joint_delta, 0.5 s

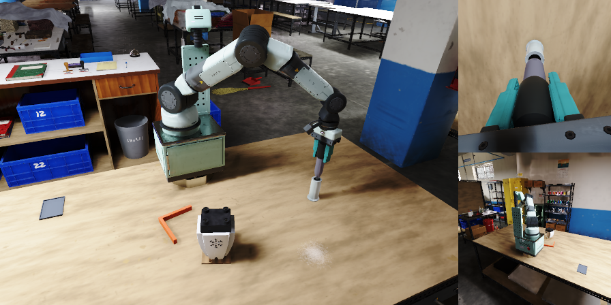R joints -37 49 26 84 -25 53 -35, 339 418 201, 0 0 -100, -97 -26 0, 37. Camera 1102 -277 797, -79 33 -52, 38 93 1

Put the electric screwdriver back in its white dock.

R497510495504495486504463
